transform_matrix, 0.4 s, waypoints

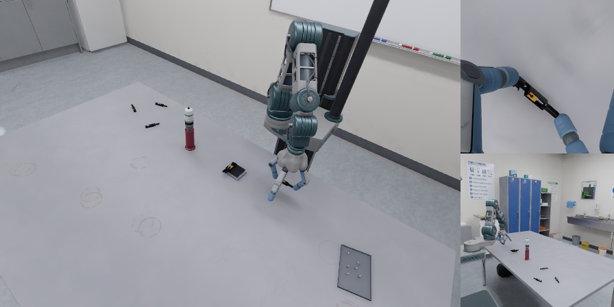R 439 177 62, -1 0 -100, -1 100 0, 67, tips 0 -42 157, 114 0 146, 0 44 157, -115 0 146. Base. Camera 1121 371 785, -61 -42 -67, -61 79 7
matrix: -1.000 -0.014 -0.007 0.439 -0.014 1.000 0.005 0.177 0.007 0.005 -1.000 0.062; gripper: 0.067; thumb: 0.000 -0.042 0.157; index: 0.114 0.000 0.146; middle: 0.000 0.044 0.157; ring: -0.115 0.000 0.146
base: 0.000 0.000 0.000

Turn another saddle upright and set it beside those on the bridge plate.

matrix: -0.772 0.635 -0.004 0.457 0.635 0.772 0.002 0.089 0.004 -0.001 -1.000 0.062; gripper: 0.053; thumb: 0.000 -0.041 0.156; index: 0.115 0.000 0.146; middle: 0.000 0.040 0.157
